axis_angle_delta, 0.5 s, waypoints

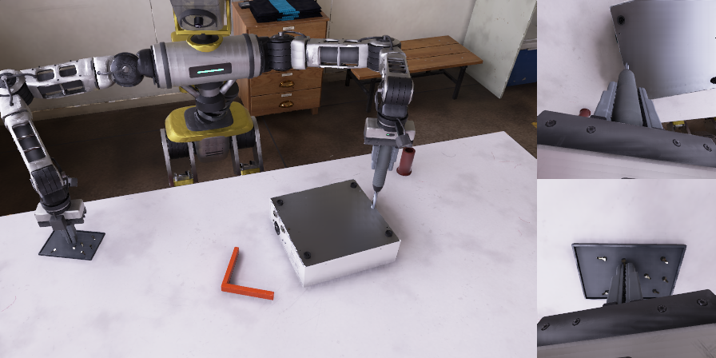R 317 -445 775, 0 1 -100, 14 99 1, 2. L 477 365 995, 0 0 -100, -37 -93 0, 30. Base. Camera 1271 -139 1710, -74 19 -65, 25 97 0

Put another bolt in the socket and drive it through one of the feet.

right position: 0.0 0.0 -0.1; rotation: -0.04 0.99 0.14 0.2; gripper: 0.0
left position: 0.0 0.0 -0.8; rotation: -0.72 0.68 -0.16 0.4; gripper: 0.0
base: 0.0 0.0 0.0
